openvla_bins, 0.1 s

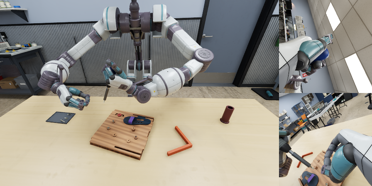R -248 46 628, 88 30 37, 17 53 -83, 0, tips 25 50 129, 29 67 130, 9 54 88. L -163 -144 569, -60 -80 3, 47 -32 82, 0, tips 86 -117 98, 31 -42 89, 7 -41 73. Base. Camera 550, -3 -85 -52

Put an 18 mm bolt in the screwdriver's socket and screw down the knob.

127 132 131 123 118 135 5 128 128 128 128 128 128 128 128 130 128 138 144 131 128 115 0 128 128 128 128 128 128 128 128 128 128 128 128
